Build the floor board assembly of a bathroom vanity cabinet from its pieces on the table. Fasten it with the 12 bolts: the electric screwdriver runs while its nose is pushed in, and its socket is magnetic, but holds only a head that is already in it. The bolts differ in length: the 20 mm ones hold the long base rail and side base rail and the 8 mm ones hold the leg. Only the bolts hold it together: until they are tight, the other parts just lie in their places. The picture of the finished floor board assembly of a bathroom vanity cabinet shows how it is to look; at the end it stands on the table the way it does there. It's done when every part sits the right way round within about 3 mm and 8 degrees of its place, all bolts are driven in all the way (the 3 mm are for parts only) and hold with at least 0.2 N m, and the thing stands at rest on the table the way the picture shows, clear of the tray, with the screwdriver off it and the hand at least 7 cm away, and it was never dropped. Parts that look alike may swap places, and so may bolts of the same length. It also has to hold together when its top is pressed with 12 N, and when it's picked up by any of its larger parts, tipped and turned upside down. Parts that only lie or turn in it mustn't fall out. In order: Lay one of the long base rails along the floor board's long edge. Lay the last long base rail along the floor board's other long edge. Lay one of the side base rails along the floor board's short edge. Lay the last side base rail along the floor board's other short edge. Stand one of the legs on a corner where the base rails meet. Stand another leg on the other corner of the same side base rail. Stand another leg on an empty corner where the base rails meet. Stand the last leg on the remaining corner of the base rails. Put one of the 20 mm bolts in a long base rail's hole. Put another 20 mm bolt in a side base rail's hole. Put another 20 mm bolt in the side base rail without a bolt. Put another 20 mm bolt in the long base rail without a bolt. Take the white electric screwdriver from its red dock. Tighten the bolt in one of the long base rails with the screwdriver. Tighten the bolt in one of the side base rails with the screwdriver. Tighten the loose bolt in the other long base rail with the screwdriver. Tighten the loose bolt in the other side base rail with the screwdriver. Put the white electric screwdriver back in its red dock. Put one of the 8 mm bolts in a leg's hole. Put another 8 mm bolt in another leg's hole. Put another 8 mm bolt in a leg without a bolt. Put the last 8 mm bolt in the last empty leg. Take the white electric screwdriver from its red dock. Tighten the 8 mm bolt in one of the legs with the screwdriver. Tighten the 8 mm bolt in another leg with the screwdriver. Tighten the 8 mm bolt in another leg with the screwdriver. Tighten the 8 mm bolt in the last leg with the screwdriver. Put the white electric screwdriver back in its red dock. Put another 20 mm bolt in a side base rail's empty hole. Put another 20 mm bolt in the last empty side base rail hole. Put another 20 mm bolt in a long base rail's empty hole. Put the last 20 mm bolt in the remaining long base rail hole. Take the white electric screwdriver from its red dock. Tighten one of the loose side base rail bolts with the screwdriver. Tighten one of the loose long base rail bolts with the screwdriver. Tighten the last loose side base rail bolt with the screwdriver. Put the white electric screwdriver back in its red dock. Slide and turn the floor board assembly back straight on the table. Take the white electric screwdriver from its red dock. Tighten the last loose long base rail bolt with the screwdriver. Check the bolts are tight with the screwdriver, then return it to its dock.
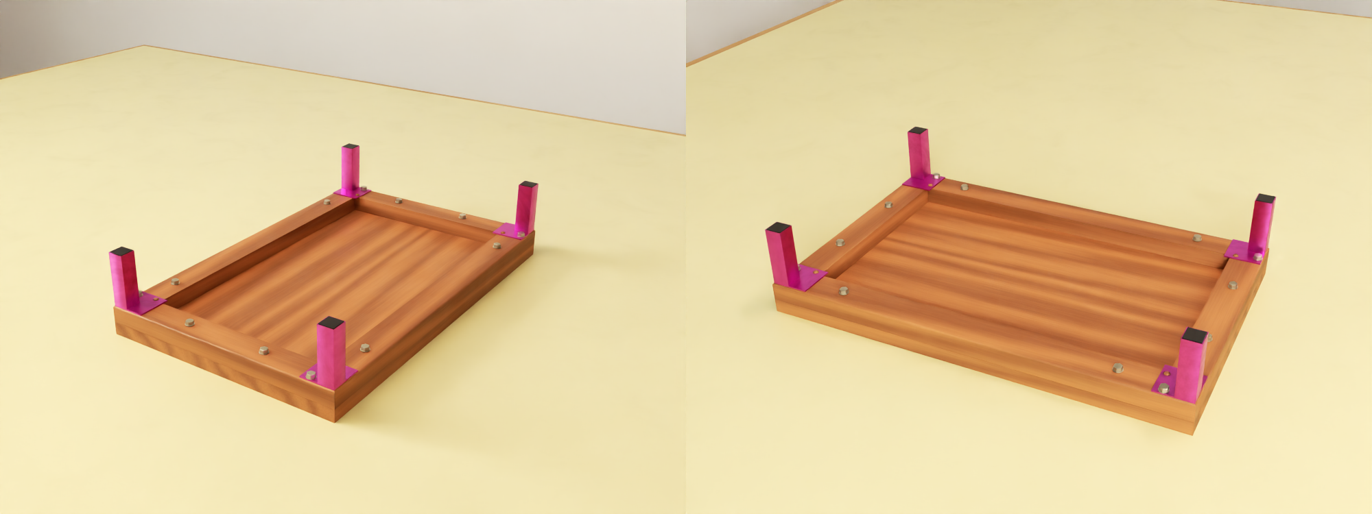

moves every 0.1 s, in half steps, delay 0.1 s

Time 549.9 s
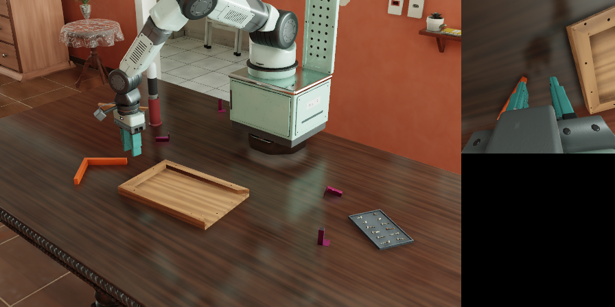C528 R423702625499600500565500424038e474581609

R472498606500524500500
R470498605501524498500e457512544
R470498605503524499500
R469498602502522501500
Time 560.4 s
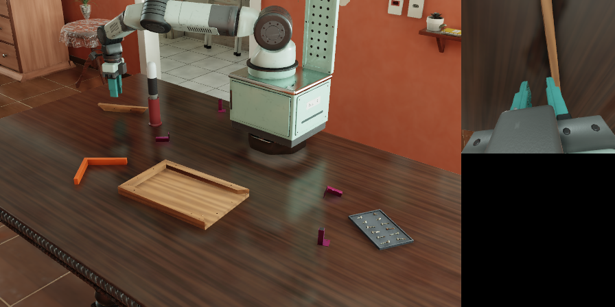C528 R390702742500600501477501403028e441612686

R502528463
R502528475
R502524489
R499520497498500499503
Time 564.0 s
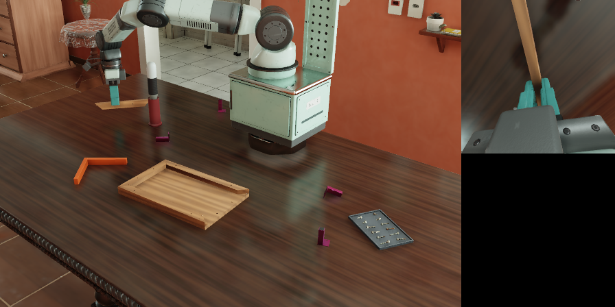C528 R393702719503599486522486404013e441604676

R512500460489464495500
R512500460490464493500
R510500459490462493500
R511502462490462493500
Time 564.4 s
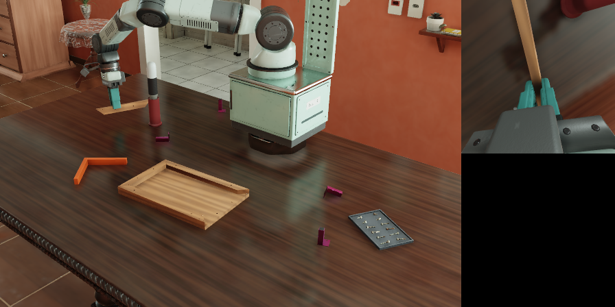C528 R395702711511597481546478414013e441604675

R512502463490462493500
R512500463491464492500
R511498462491464492500
R511500462492462490500
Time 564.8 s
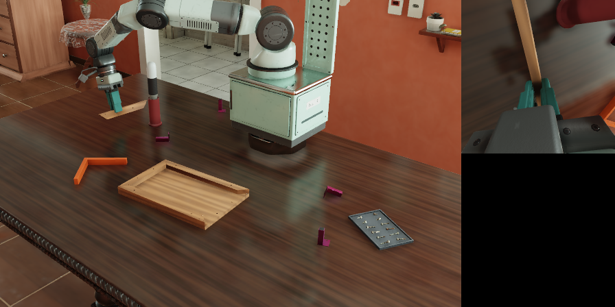C528 R398702703521595478566469432013e441605673

R514502461492462490500
R514502461493462488500e499518473
R512500463495462490500
R512502463495462490500
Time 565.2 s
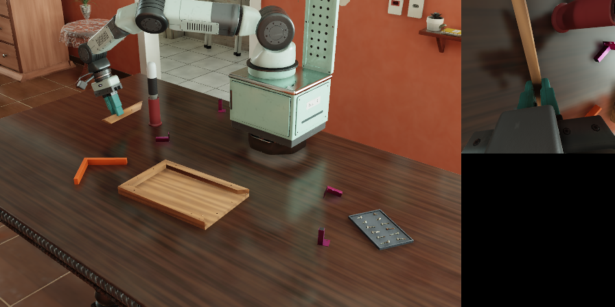C528 R400702695534592480579461453013e440608669

R511502464495464490500
R511500464496464488500
R510500466498464489500
R511502464499462487500
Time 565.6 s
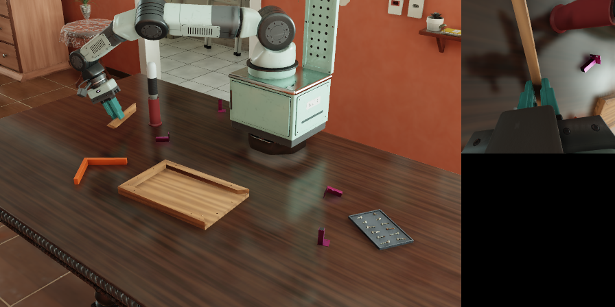C528 R403703687545589488586454477013e440611663

R512502467499462487500
R512502463499462487500
R513502465500464488500
R512502467500464488500
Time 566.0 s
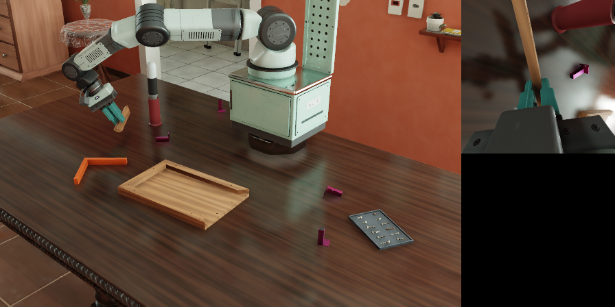C528 R405703680554584501584446501013e441614657

R509500468502462489500
R509500468503462488500
R509500465503462488500
R507502467505462489500
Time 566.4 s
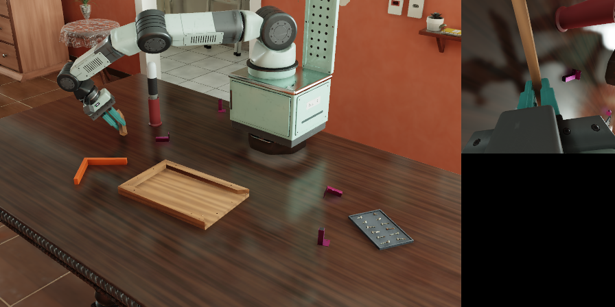C528 R407703673558579517576439522013e442617648

R507500467505462489500
R507500467507462490500
R507500467507464490500
R506502468507464490500
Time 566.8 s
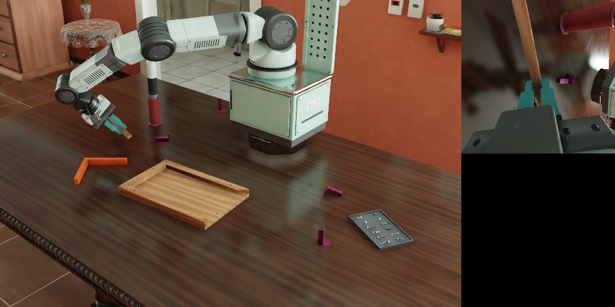C528 R409703666557574536563432539013e445620638

R505504470507466490500
R502508475506472494500
R500516481505478496500
R501522491504488498500
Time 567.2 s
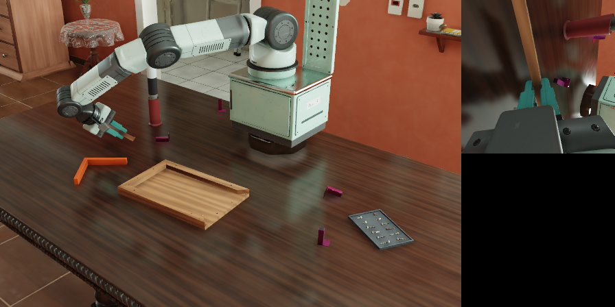C528 R410704660551568552548427549013e449622629

R502528497501494498500
R501522498
R500518500
R500510500
